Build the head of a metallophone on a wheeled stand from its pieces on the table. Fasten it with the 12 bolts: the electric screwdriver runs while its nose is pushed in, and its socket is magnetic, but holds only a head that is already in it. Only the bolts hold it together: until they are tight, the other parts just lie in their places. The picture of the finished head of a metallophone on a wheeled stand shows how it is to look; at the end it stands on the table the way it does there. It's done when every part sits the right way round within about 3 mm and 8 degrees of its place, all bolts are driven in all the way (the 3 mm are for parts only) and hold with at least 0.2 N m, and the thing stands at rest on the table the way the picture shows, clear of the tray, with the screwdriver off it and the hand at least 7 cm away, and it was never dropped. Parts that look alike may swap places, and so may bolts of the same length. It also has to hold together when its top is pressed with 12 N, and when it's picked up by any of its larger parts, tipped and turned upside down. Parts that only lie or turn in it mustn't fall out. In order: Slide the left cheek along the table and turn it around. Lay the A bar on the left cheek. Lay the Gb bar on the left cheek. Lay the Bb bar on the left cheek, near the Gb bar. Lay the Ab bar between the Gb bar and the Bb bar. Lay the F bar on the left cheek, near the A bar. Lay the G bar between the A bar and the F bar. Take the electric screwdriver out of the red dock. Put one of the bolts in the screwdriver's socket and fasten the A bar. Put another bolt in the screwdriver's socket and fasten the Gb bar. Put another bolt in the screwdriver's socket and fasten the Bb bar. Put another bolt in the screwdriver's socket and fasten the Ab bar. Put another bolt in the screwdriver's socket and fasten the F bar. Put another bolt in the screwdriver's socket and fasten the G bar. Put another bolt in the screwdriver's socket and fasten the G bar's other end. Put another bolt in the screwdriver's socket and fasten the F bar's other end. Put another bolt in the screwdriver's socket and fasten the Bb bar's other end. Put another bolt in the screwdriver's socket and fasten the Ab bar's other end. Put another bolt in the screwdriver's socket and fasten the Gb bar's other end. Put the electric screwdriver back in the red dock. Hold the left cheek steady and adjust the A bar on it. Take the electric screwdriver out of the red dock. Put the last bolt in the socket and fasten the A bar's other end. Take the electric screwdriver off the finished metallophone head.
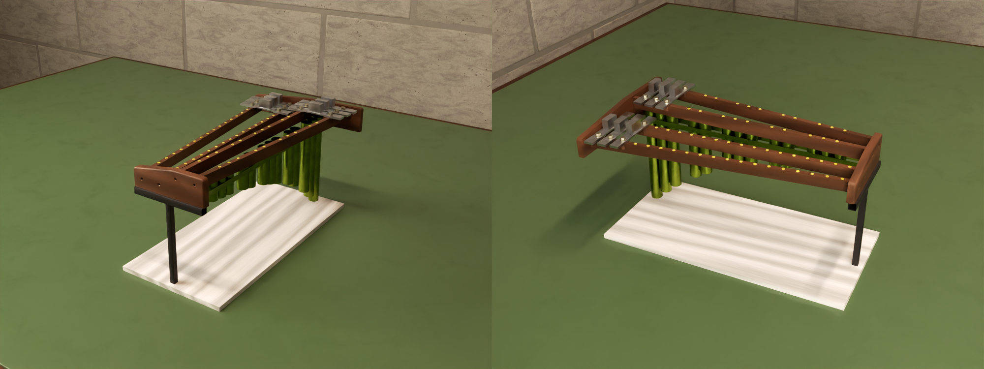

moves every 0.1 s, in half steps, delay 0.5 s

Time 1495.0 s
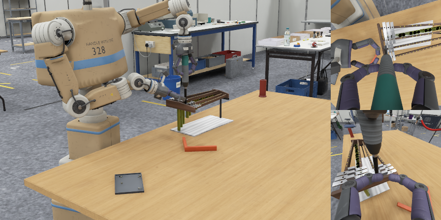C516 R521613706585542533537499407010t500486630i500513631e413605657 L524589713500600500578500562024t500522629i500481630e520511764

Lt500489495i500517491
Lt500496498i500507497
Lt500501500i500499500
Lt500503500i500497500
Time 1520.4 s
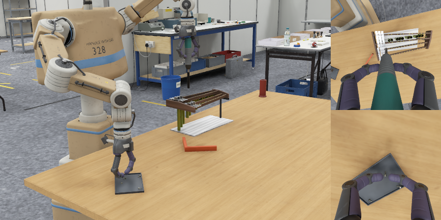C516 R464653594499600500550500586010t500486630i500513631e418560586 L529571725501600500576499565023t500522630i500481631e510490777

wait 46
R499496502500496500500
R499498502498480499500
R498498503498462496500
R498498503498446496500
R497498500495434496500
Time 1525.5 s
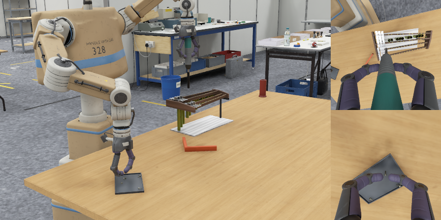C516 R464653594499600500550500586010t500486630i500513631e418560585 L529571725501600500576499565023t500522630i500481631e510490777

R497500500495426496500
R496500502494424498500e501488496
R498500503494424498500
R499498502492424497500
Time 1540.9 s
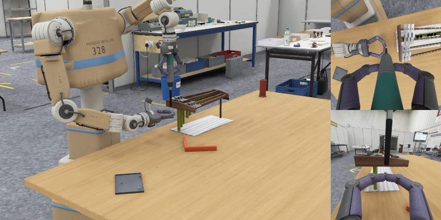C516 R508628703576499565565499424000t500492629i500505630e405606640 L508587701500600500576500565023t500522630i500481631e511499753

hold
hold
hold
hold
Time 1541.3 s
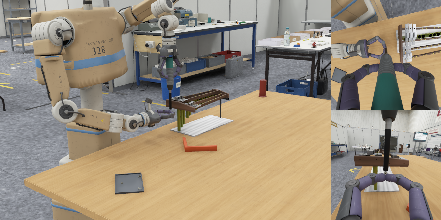C516 R508628703576499565565499424000t500492629i500505630e405606640 L508589701500600500576500565023t500522630i500481631e511500753

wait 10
L499498502
L500502500
L498502499
L497502500
L496500502500508500500
L496498502500524500500
L496496502500536500500e492490497
L496496502500540500500
L496498502500540500500
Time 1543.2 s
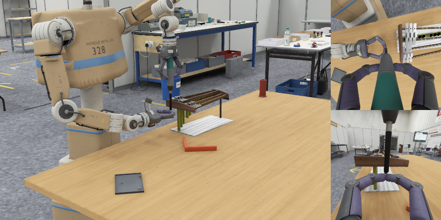C516 R508628703576499565565499424000t500492629i500505630e405606640 L508590701500600500576500565023t500522630i500481631e511500752

L497498500500540500500
L497496500500542500500
L497496500500542500500
L496496502498540499500
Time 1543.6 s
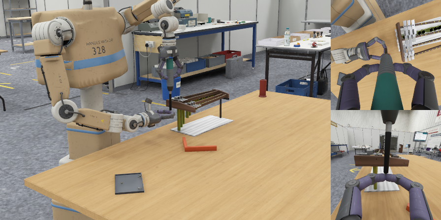C516 R508628703576499565565499424000t500492629i500505630e405606640 L508590701500600500589500546023t500522630i500481631e510499752

L496496502498540499500
L496496502500540500500
L497498500500538500500
L497498500500540500500e492490494
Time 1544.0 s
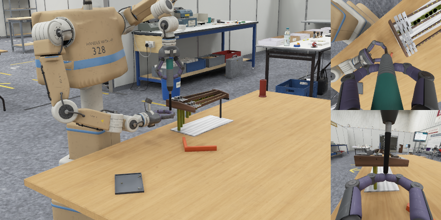C516 R508628703576499565565499424000t500492629i500505630e405606640 L507590701500600500598500518023t500522630i500481631e510498752

L498498503501540498500
L496496502500540500500
L498498503500540500500
L498496503500540500500
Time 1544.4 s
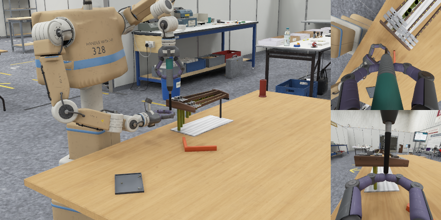C516 R508628703576499565565499424000t500492629i500505630e405606640 L507590701500600500600500492023t500522630i500481631e509497752

L498496503498540499500
L497496500498532499500
hold
hold
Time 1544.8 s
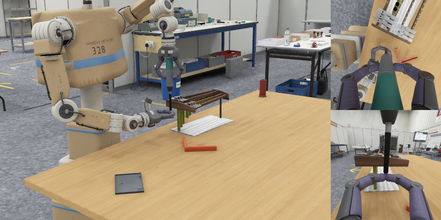C516 R508628703576499565565499424000t500492629i500505630e405606640 L506591701500600500593500464023t500522630i500481631e508495751

hold
hold
hold
hold
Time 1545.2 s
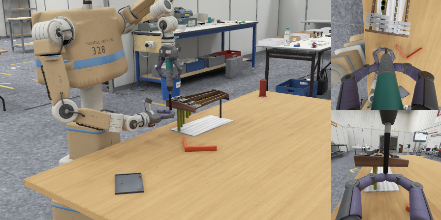C516 R508628703576499565565499424000t500492629i500505630e405606640 L506591701501600500581499442023t500522630i500481631e507494751

L499496502
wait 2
L497496500500498500500
L497496500500486500500
L497498500498470499500
L497498500498462499500
L499496502500460500500
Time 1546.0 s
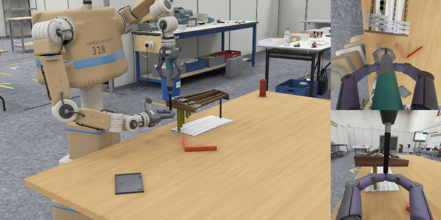C516 R508628703576499565565499424000t500492629i500505630e405606640 L506591701501600500581499442023t500522630i500481631e507494751

L500496500500460500500
L500496500500460500500
L499496502498460499500e502504501
L499496502498460499500
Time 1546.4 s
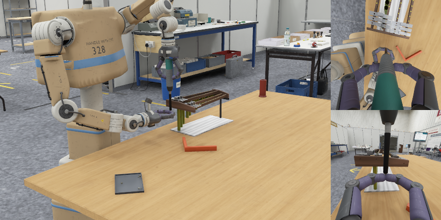C516 R508628703576499565565499424000t500492629i500505630e405606640 L506591701501600500590499457023t500522630i500481631e508495751

L499496502500462500500
L500494500500460500500
L500494500500460500500
L500496500500460500500
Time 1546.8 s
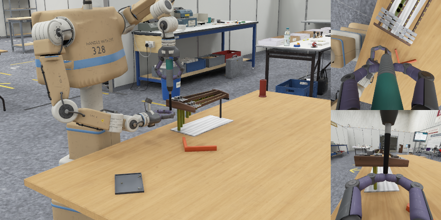C516 R508628703576499565565499424000t500492629i500505630e405606640 L507591701501600500599499486023t500522630i500481631e509496751

L497496500500460500500
L497496500500460500500
L499496502500460500500
Rt500505498 L499496502500460500500e501502498
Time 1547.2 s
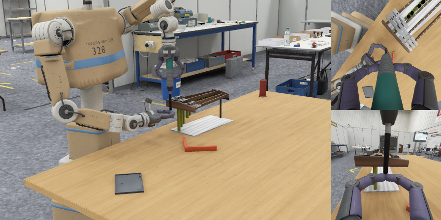C516 R508628703576499565565499424000t500492629i500505630e405606640 L507590701501600500599499515023t500522630i500481631e510498752

L499496502500462500500
L499496502500464500500
L498496499500474500500
hold
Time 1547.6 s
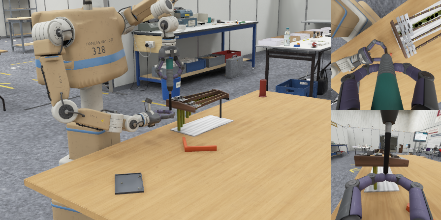C516 R508628703576499565565499424000t500492629i500505630e405606640 L508591701500600500590500543023t500522630i500481631e511499752

hold
L498496503
hold
hold
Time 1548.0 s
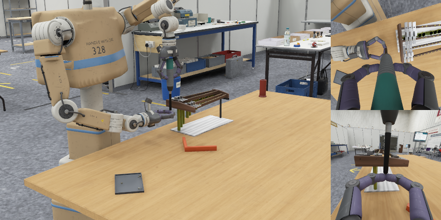C516 R508628703576499565565499424000t500493630i500506630e405606640 L508591701500600500576500565023t500522630i500481631e511500752

hold
hold
hold
hold
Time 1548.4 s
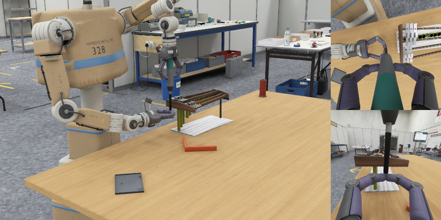C516 R508628703576499565565499424000t500493630i500506630e405606640 L508591701500600500576500565023t500522630i500481631e511500752

hold
L497496500498502499500
L497496500498514499500
L496498502500530500500
L496498502500538500500
L497498500500540500500
L497498500500540500500
L496496502500540500500
L496496502500540500500e492490497
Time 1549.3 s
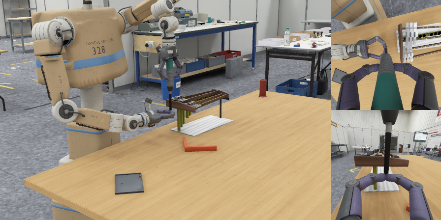C516 R508628703576499565565499424000t500493630i500506630e405606640 L508591701500600500581500559023t500522630i500481631e511500752

L499496502500540500500
L499498502500540500500
Rt500505497 L497498500500540500500
L496496502500540500500
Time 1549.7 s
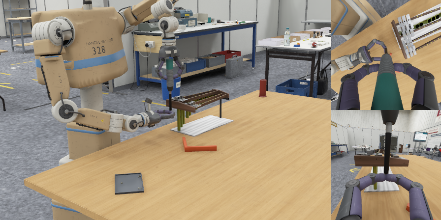C516 R508628703576499565565499424000t500492630i500506630e405606640 L507591701500600500595500530023t500522630i500481631e510499752

L496496502498540499500
L496496502498540499500
L496496502500538500500
L496496502500540500500
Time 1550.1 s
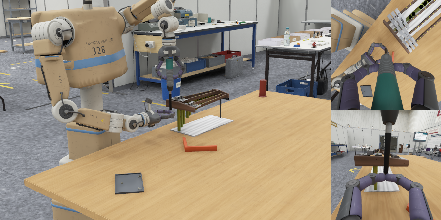C516 R508628703576499565565499424000t500492630i500506630e405606640 L507591701500600500600500504023t500522630i500481631e509497751

L499496502500540500500
L498496503500540500500e491490495
L498496503500538500500
L496496502498524499500
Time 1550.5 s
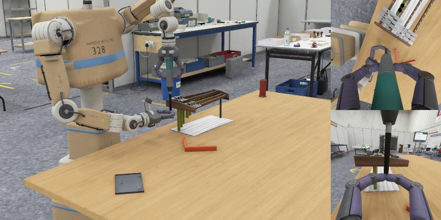C516 R508628703576499565565499424000t500492630i500506630e405606640 L507591701500600500597500475023t500522630i500481631e508496751

hold
L499496502500502500500
hold
hold
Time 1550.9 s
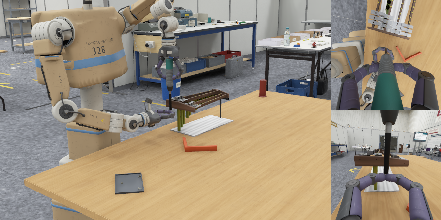C516 R508628703576499565565499424000t500492630i500506630e405606640 L506591701500600500584500445023t500522630i500481631e507494751

hold
hold
hold
hold
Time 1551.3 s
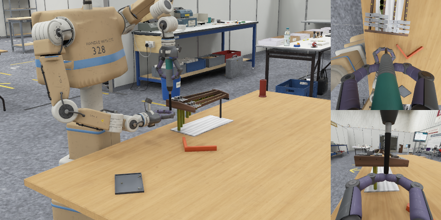C516 R508628703576499565565499424000t500492630i500506630e405606640 L506591701500600500581500441023t500522630i500481631e507494751

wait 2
L497496500500494500500
L497496500500480500500
L500498500501468498500
L500498500501462498500
L498496499500460500500
L497496500500460500500
L499496502500460500500
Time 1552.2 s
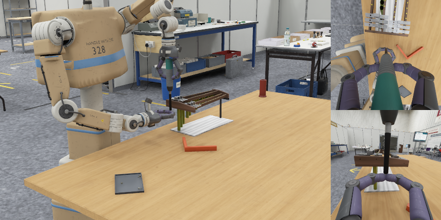C516 R508628703576499565565499424000t500492630i500506630e405606640 L506591701500600500583500444023t500522630i500481631e507494751

L499498502500458500500
L499498502498460499500
L499498502498460499500
L499498502500460500500e501504498
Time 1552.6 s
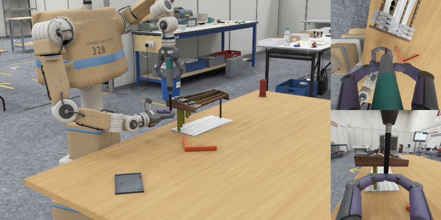C516 R508628703576499565565499424000t500492630i500506630e405606640 L507591701500600500595500469023t500522630i500481631e508496751

L497498500500460500500
L497498500500462500500
L497498500500460500500
L499498502500460500500
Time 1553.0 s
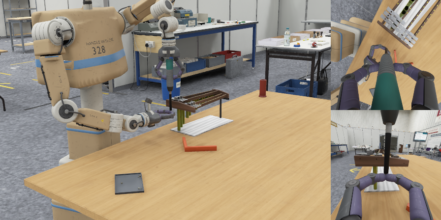C516 R508628703576499565565499424000t500492630i500506630e405606640 L507591701501600500600499499023t500522630i500481631e510497752

L499498502500462500500
L499496502500460500500
L497496500500460500500
L498498499500464500500
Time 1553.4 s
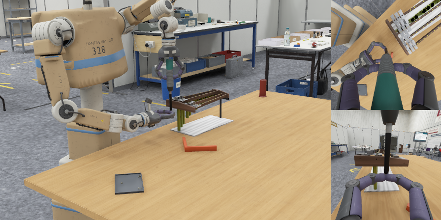C516 R508628703576499565565499424000t500492630i500506630e405606640 L507591701501600500596499528023t500522630i500482631e510498752

hold
L499496502499494502500
hold
hold
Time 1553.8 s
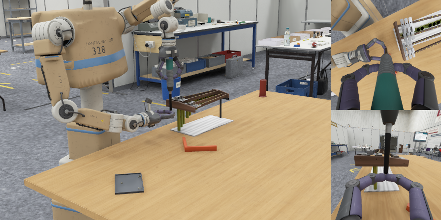C516 R508628703576499565565499424000t500492630i500506630e405606640 L508591701501600501584499554023t500522630i500482631e511500752

hold
hold
hold
hold
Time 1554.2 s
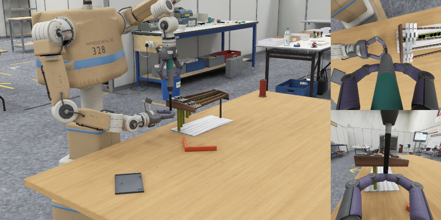C516 R508628703576499565565499424000t500492630i500506630e405606640 L508591701500600501576499565023t500522630i500482631e511501752

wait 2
L497496500500504500500
L497496500500518500500
L497496500498532499500e494492498
L497496500498540499500
L496496502500540500500
L496496502499540502500
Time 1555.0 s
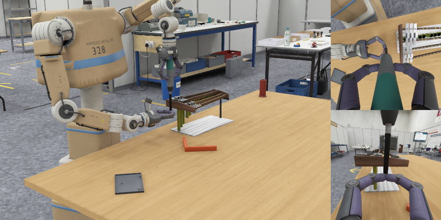C516 R508628703576499565565499424000t500492630i500506630e405606640 L508591701500600501577499564023t500522630i500482631e511501752

L497496500499540502500
L497496500500540500500
L497496500498540499500
L498498503498538499500
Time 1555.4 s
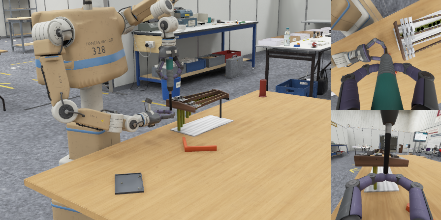C516 R508628703576499565565499424000t500492630i500506630e405606640 L508591701501600501591499542023t500522630i500482631e510499751

L498498503500538500500e494492498
L496496502500540500500
L497494500498540499500
L496496502498540499500
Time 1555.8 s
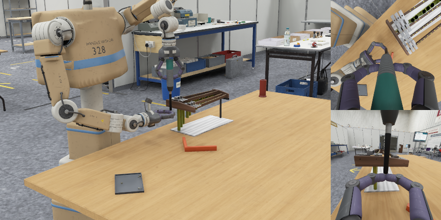C516 R508628703576499565565499424000t500492630i500506630e405606640 L507591701501600500599499513023t500522630i500482631e510498751

L499496502500540500500
L499494502500540500500
L497494500499540502500
L496494502498540499500
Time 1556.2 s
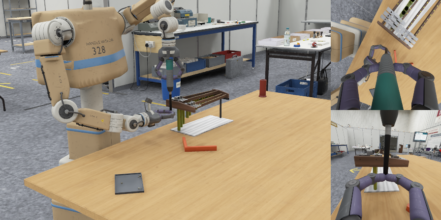C516 R508628703576499565565499424000t500492630i500506630e405606640 L507591701501600500599499484023t500522630i500481631e509496751

L496494502498536499500
L497494500498522499500
L499496502
Le494496498
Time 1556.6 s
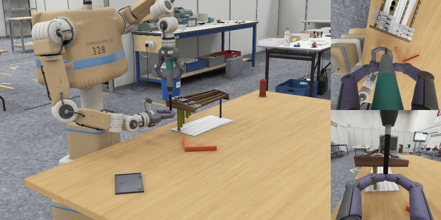C516 R508628703576499565565499424000t500492630i500506630e405606640 L507591701500600500590500456023t500522630i500482631e508495751

hold
hold
L497494500
hold
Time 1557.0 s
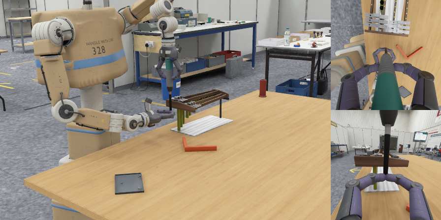C516 R508628703576499565565499424000t500492630i500506630e405606640 L506591701501600500581499441023t500522630i500481631e507495751

hold
L497496500500500500500
hold
hold
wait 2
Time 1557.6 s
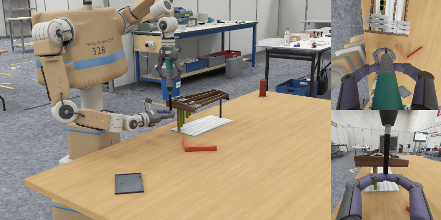C516 R508628703576499565565499424000t500492630i500506630e405606639 L506591701501600500581499442023t500522630i500481631e507494751

L499494502
L499488502498490499500
L499482502498478499500
L502480501497460500500
L502480501497444500500
Rt500504498i500492496 L500482503499432502500
Rt500505497i500492495 L500484503499428502500
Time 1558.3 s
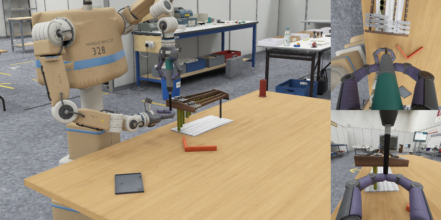C516 R508628703576499565565499424000t500492630i500506630e405606639 L506591701501600500583499444023t500522630i500481631e507494751

L502484501499424502500
Ri500491495 L502484501498424499500e503502502
L500484500498426499500
L498482499499430502500
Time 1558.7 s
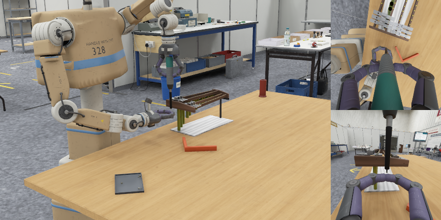C516 R508628703576499565565499424000t500494629i500504629e405606640 L507588701501600499596499472023t500522630i500482631e508494754

L499486502499438502500
Rt500506497 L499488502499450502500
L499490502499470502500
L499494502500488500500
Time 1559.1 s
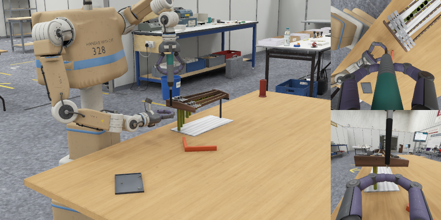C516 R508628703576499565565499424000t500494629i500503630e405606640 L508585701502600498595499533023t500522630i500482631e509495755

L499496502
hold
hold
hold
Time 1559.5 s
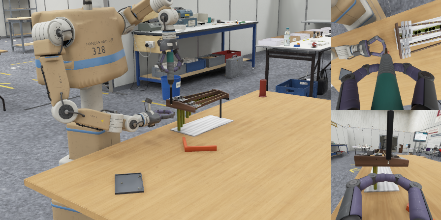C516 R508628703576499565565499424000t500494629i500503630e405606640 L508583702501600497578501563023t500522630i500482631e510496756

hold
hold
hold
hold
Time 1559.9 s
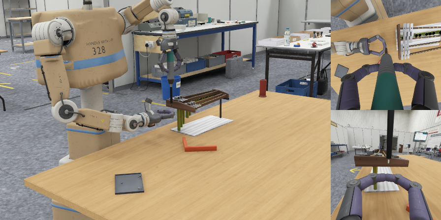C516 R508628703576499565565499424000t500494630i500503630e405606640 L509583702501600497576501565023t500522630i500482631e510496756

hold
hold
hold
hold
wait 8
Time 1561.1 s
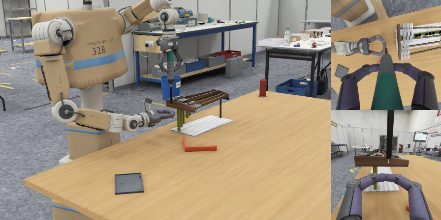C516 R508628703576499565565499424000t500494630i500503630e405606640 L509583702501600497576501565023t500522630i500482631e510496756

hold
hold
hold
hold
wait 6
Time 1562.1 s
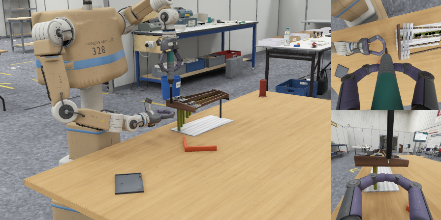C516 R508628703576499565565499424000t500494630i500503630e405606640 L509583702501600497576501565023t500522630i500482631e510496756

hold
hold
hold
hold
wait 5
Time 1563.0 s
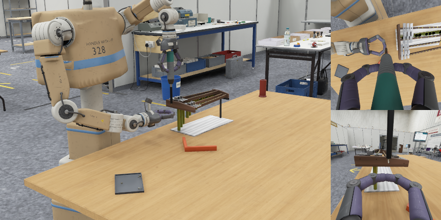C516 R508628703576499565565499424000t500494630i500503630e405606640 L509583702501600497576501565023t500522630i500482631e510496756

hold
hold
hold
hold
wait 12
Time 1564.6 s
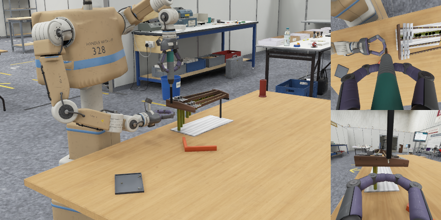C516 R508628703576499565565499424000t500494630i500503630e405606640 L509583702501600497576501565023t500522630i500482631e510496756

hold
hold
hold
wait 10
L494502501
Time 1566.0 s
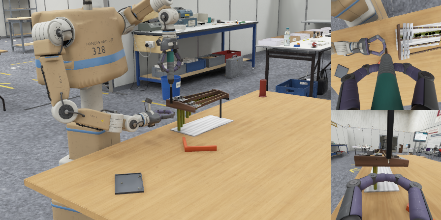C516 R508628703576499565565499424000t500494630i500503630e405606640 L509583702501600497576501565023t500522630i500482631e510496756

L490516500
L489526501
L493528502e506514492
L496520502
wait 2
